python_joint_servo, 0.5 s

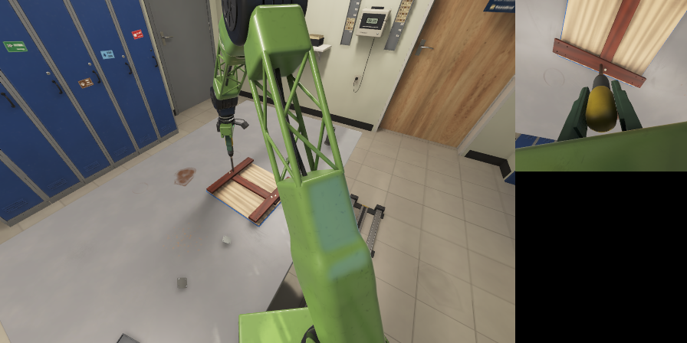R joints -18 37 99 -1 44 114, 821 244 186, -1 -1 -100, -100 9 0, 34. Torso joints 580. Base. Head -5 42. Camera 23 187 748, 74 -7 -67, -9 -100 0
arm.servo_j([-0.313, 0.638, 1.735, -0.016, 0.775, 1.984])
arm.gripper.move(0.034)
torso.move(0.580)
base.move(0.000, 0.000, 0.000)
head.move(-0.089, 0.733)

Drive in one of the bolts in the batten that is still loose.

arm.servo_j([-0.313, 0.642, 1.737, -0.014, 0.767, 1.982])
arm.gripper.move(0.022)
head.move(-0.086, 0.734)
